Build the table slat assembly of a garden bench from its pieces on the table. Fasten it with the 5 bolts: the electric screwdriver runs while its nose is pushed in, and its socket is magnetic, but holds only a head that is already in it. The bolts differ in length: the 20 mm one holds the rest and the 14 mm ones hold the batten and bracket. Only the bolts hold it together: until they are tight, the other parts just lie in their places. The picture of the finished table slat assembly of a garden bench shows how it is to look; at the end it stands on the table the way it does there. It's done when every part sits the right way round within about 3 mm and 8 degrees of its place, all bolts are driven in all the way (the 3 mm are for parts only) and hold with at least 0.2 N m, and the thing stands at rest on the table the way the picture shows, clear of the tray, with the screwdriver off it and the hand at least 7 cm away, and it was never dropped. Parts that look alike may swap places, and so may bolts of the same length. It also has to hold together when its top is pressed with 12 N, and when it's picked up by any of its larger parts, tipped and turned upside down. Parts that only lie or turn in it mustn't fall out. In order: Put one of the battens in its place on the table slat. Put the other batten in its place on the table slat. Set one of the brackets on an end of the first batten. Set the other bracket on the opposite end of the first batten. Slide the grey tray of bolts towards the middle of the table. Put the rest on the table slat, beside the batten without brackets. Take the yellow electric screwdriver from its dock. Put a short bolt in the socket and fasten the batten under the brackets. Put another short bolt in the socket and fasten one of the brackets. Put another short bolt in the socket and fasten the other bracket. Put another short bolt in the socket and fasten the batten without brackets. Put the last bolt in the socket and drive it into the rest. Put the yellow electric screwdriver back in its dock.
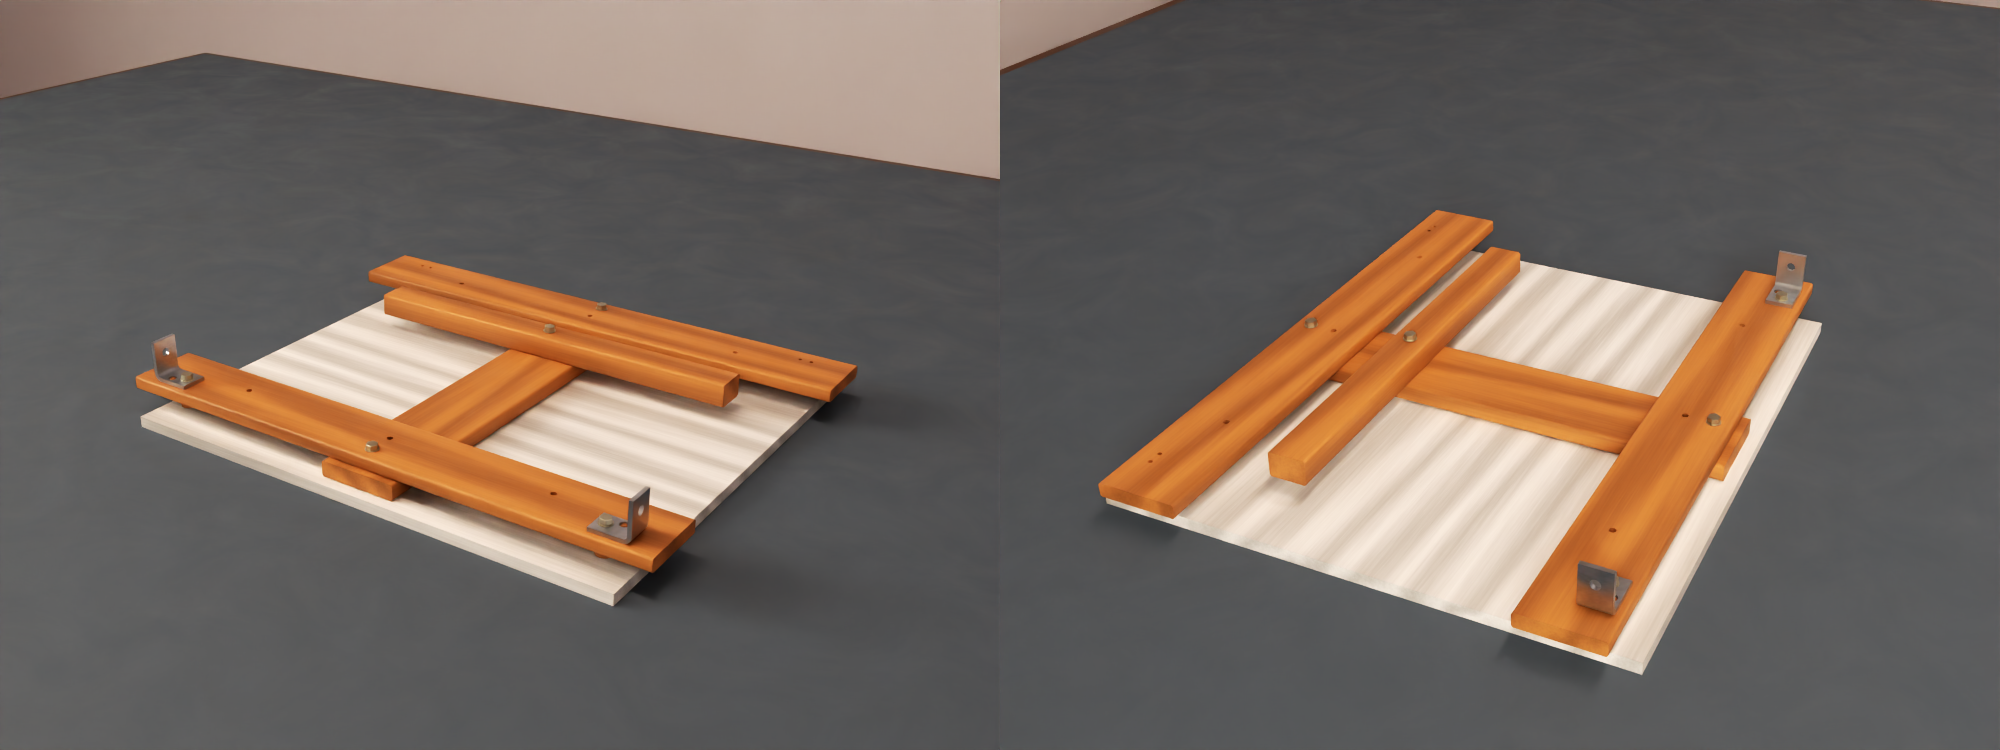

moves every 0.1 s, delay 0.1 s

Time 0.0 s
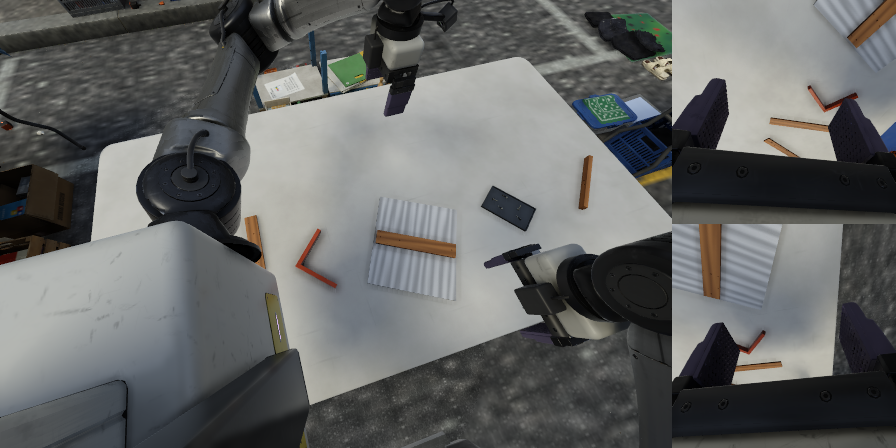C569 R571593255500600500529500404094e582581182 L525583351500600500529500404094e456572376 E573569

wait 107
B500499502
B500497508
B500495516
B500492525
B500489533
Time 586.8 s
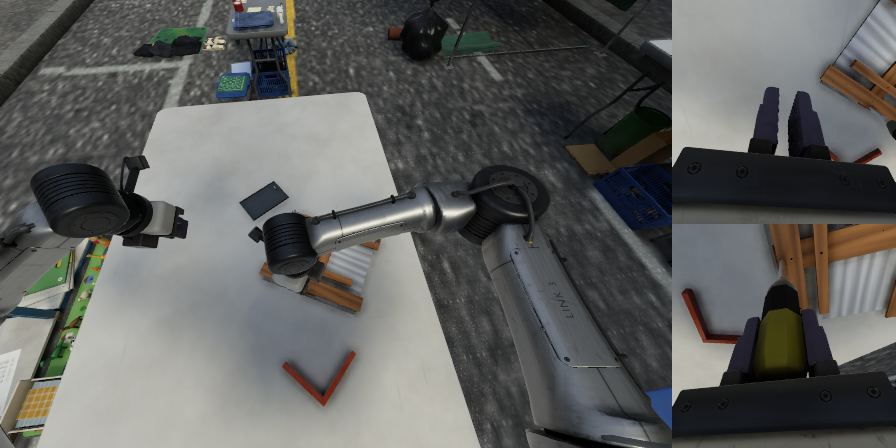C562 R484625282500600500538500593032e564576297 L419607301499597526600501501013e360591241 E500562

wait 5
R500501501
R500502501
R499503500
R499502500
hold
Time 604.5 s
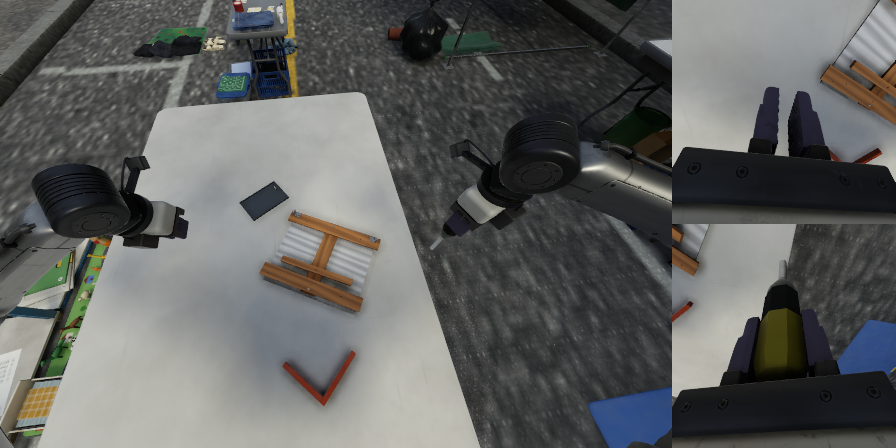C562 R564598301500600500586500551032e634565261 L419608301499597526600501501013e360591241 E500562

hold
B500500499
B500503490
B499509475
R500499501 B497516457
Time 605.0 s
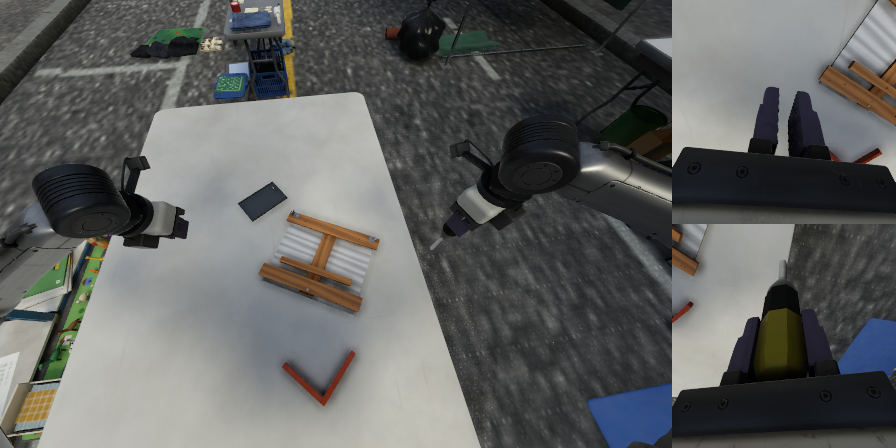C562 R564598301500600500587500550032e634565262 L419608301499597526600501501013e360591240 E500562

B496522443
B495525434
B494525431
B493523435
B493519445
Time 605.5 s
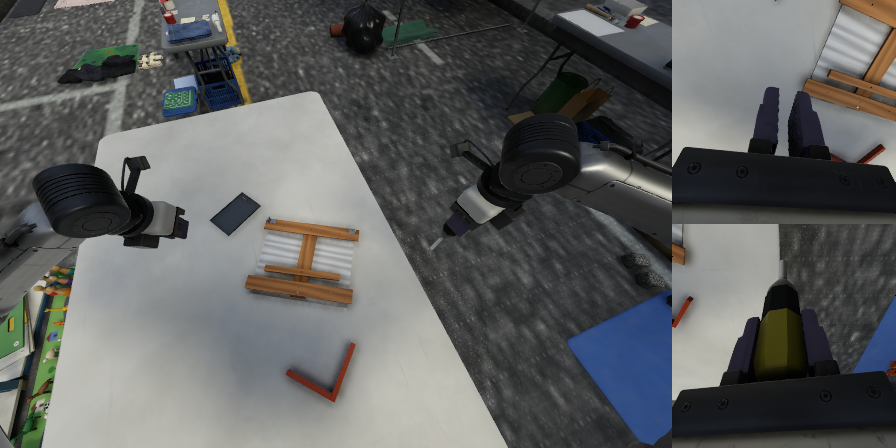C562 R564599301500600500587500550032e634565265 L419608302499597526600501501013e360591238 E500562

B494514460
B497507479
hold
hold
hold
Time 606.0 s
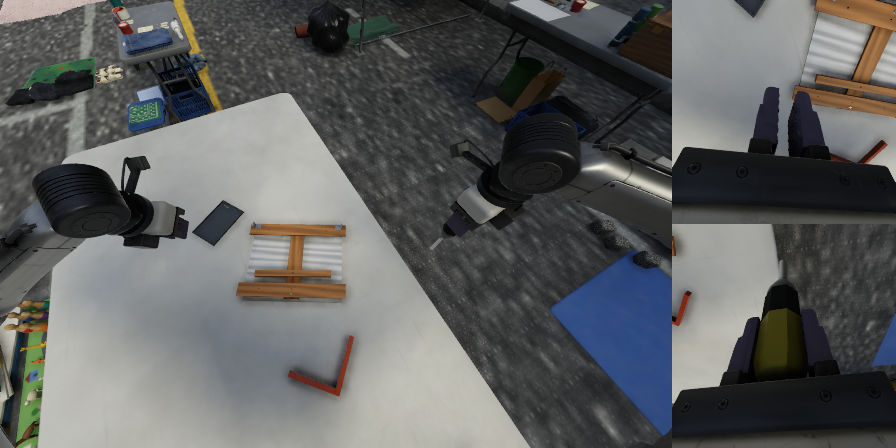C562 R564599301500600500587500550032e634565261 L419608301499597526600501501013e360591241 E500562

hold
hold
hold
hold
hold
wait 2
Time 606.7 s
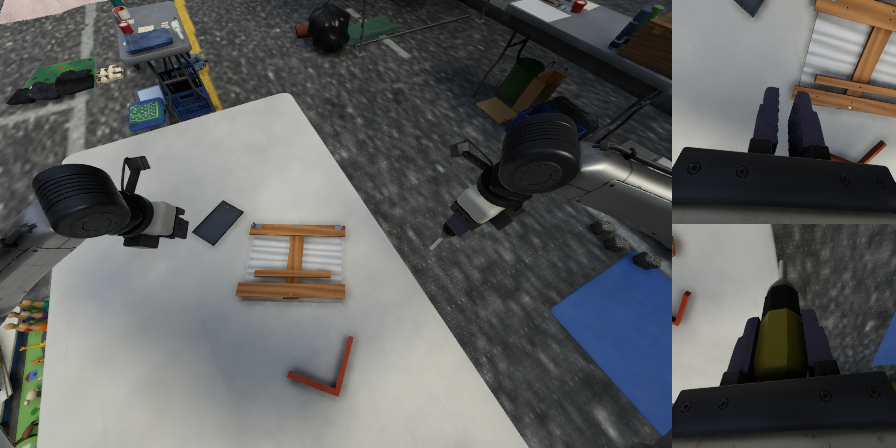C562 R564599301500600500587500550032e634565261 L419608301499597526600501501013e360591241 E500562

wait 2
L500502502500501500500
L499505505499502500500
L497511512498504501500
L496518519497506502500
L495525526496509502503
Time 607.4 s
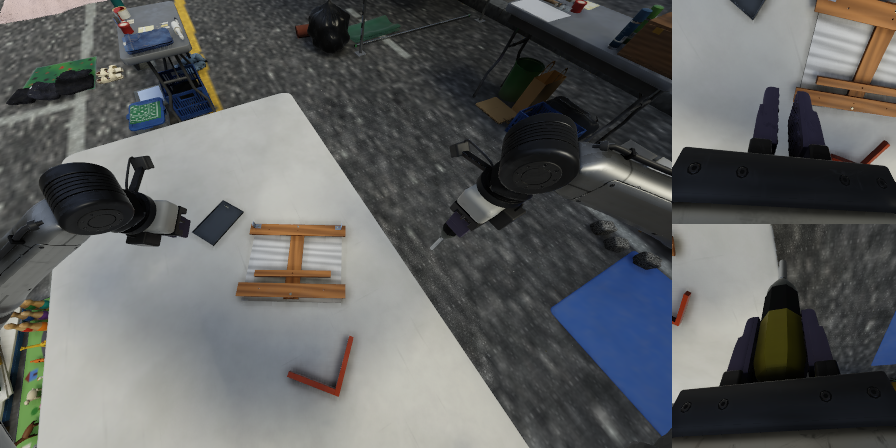C562 R564599301500600500587500550032e634565261 L418610304499597525600501498013e361592242 E500562

L494530532496511502500
L492534536496513502500
L492535537495513503500
L492536537495513502496
L492536538495513502500
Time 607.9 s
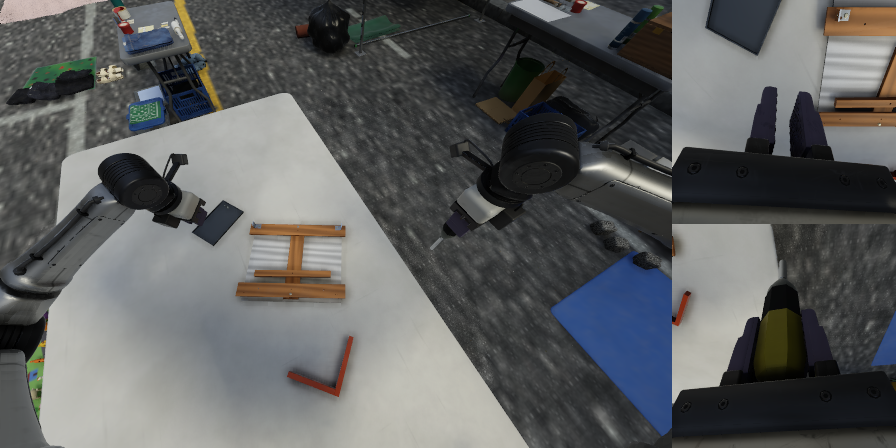C562 R564599301500600500587500550032e634565261 L415626320500599516597504478016e367598249 E500562

L491536538496513502500
L492535537496513502500
L492535537496513501500
L492535537495513501500
L492533535496513501500
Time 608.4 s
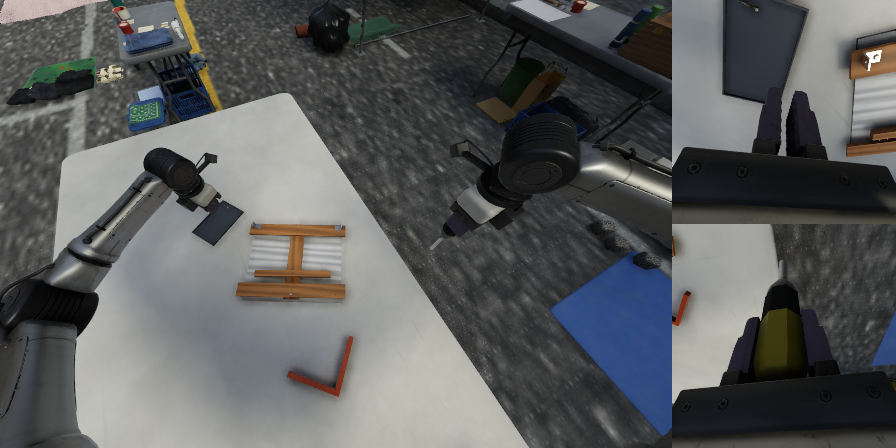C562 R564599301500600500587500550032e634565261 L410644339500600507589503455009e378604261 E500562

L493528531497511501500
L494521524498508501500
L496514516498506500500
L498507509
hold
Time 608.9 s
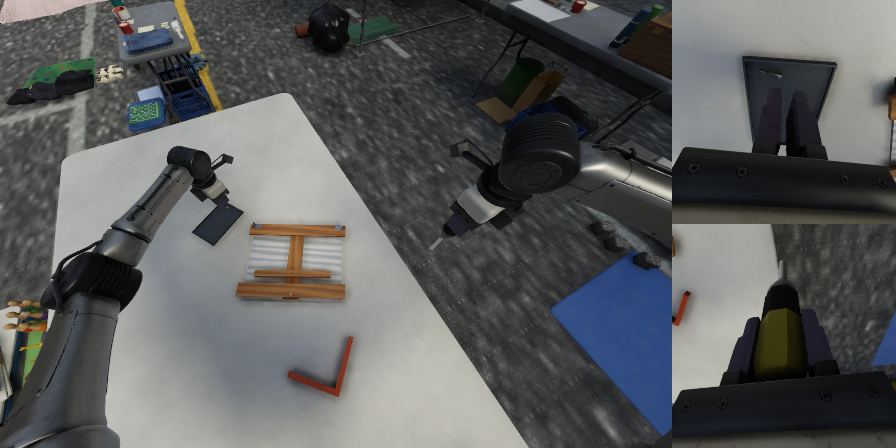C562 R564599301500600500587500550032e634565261 L406658353500600500580499440009e393605274 E500562

hold
L500500500
hold
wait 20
L500501500
L500506500
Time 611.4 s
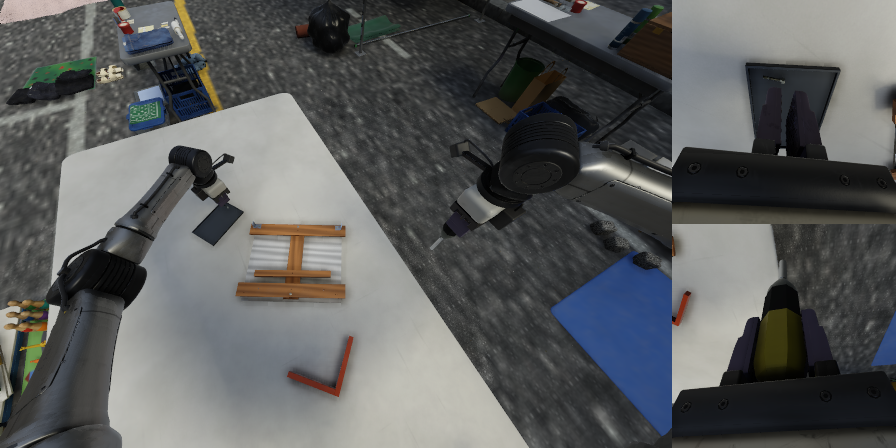C562 R564599301500600500587500550032e634565261 L406658353500600500580500440009e393605274 E500562

L500513500500500501500
L500519500
L499520499
L499515499
L500509500
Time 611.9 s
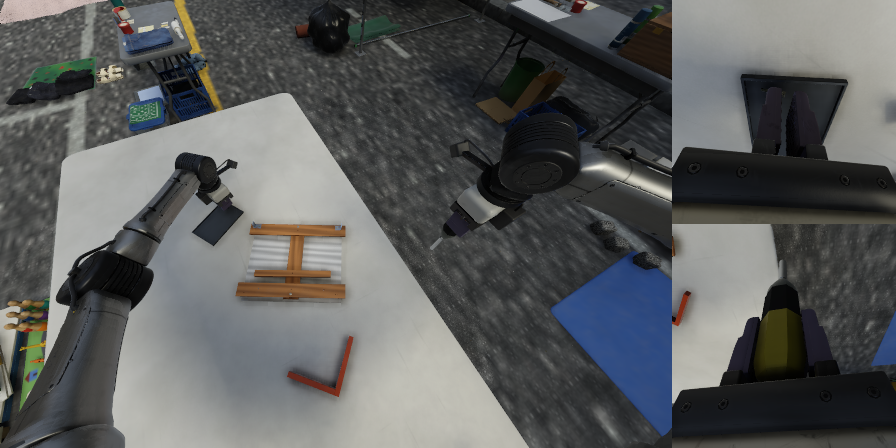C562 R564599301500600500587500550032e634565261 L406665353499600500580500440009e395608274 E500562

L500505501
L500503500
hold
L500500500
hold
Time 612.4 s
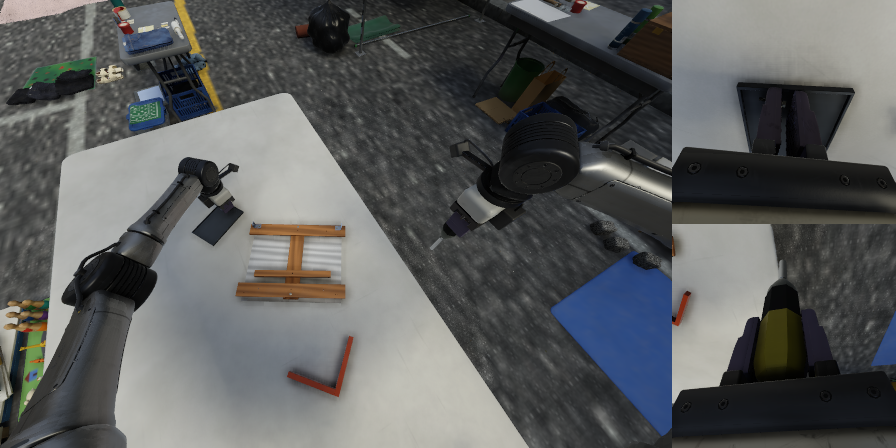C562 R564599301500600500587500550032e634565261 L406668353499600500580501440009e396609273 E500562

L500500501501500500491
hold
hold
hold
hold
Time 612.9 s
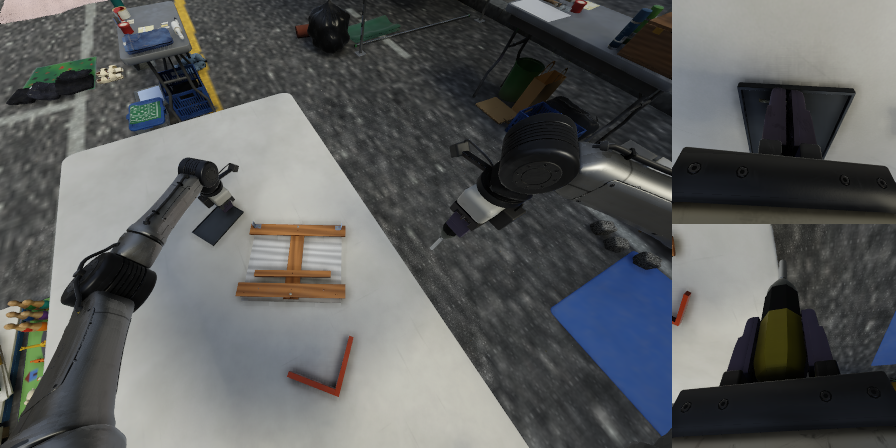C562 R564599301500600500587500550032e634565261 L406668353499600501580501440003e395609273 E500562

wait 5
L501500500
L502500499
L502500497
L503500495
L504500493
L504500493
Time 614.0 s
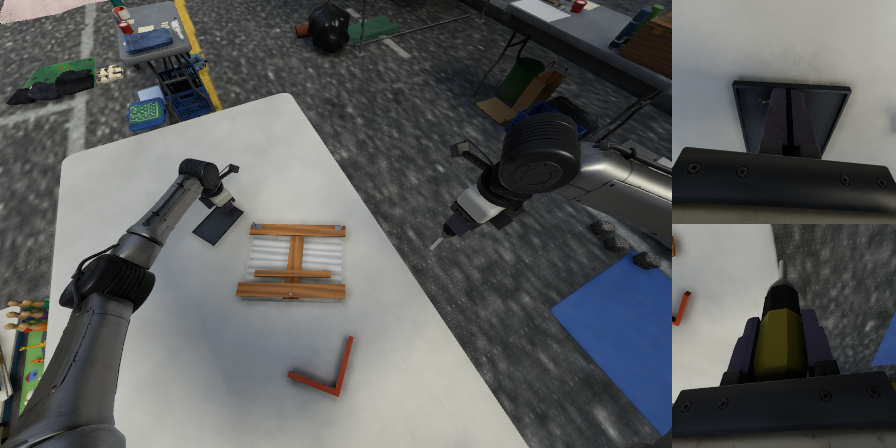C562 R564599301500600500587500550032e634565261 L407668352499600501580501440002e394610272 E500562

L504500493
L504500494
L503500496
L501500498
hold
